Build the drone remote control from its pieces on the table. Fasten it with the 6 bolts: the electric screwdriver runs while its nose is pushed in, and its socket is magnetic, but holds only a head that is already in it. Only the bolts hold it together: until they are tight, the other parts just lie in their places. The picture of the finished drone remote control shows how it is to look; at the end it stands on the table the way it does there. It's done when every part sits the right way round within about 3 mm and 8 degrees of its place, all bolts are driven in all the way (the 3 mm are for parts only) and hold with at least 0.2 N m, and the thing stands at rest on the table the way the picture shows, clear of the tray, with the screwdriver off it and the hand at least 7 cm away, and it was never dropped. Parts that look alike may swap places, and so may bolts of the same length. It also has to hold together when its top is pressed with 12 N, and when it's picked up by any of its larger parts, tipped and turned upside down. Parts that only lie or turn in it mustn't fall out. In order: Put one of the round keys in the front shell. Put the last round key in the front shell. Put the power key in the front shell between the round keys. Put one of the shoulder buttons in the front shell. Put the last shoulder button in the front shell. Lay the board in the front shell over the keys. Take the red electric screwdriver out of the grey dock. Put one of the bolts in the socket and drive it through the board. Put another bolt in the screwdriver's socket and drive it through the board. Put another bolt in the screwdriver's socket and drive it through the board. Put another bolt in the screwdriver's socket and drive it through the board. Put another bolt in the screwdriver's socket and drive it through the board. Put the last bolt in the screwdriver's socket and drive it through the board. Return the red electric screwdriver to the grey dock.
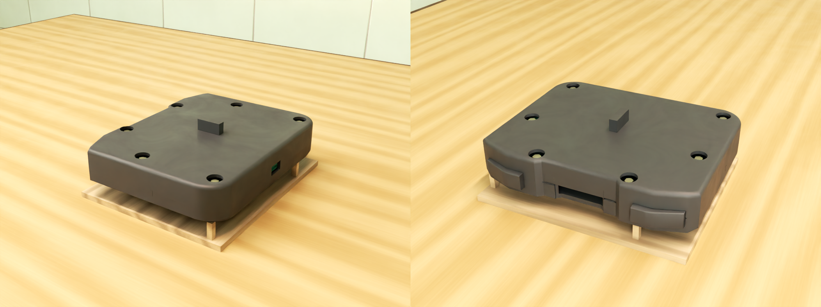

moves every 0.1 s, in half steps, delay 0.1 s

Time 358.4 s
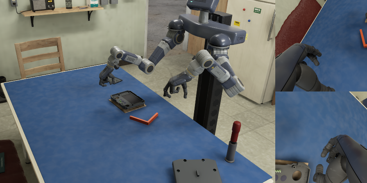C527 R454710682523596516406526480009t518530606i518564608m507543574r490540566l479539559e518691725 L549667570498600500600502492087t516507625i521397625m505413625r490460566l479461559e629663593

Lt499503499m501488499
hold
hold
hold
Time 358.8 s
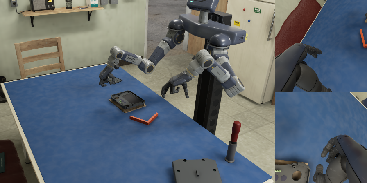C527 R454710682523596516406526480009t518530606i518564608m507543574r490540566l479539559e518691725 L549667570498600500600502492096t515512623i524394624m506394625r490460566l479461559e629663593

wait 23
B501502500
B504509500
B508519500
R501500496502500500500 B512530499
B516539499
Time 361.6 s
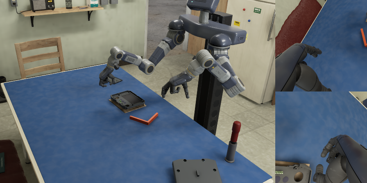C527 R454710679523596516406526480009t518530606i518564608m507543574r490540566l479539559e518690720 L549666567498600500600501492096t515512623i524394624m506394625r490460566l479461559e629663589

B520547499
B522553499
B523557499
B524560499
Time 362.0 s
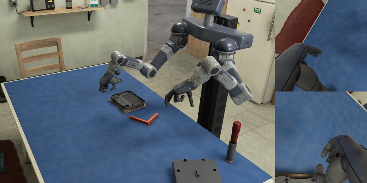C527 R457710657523596517406526480009t518530606i518564608m507543574r490540566l479539559e521690699 L552667545499600500600502492096t515512623i524394624m506394625r490460566l479461559e632663567

B525560499
B524558499
B523555499
B521549499
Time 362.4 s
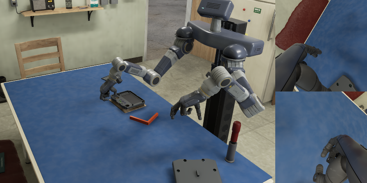C527 R462710629523596517405526481009t518530606i518564608m507543574r490540566l479539559e526690672 L556667517498600501600502492096t515512623i524394624m506394625r490460566l479461559e636663540

B517542499
B513533500
B510524500
B506513500
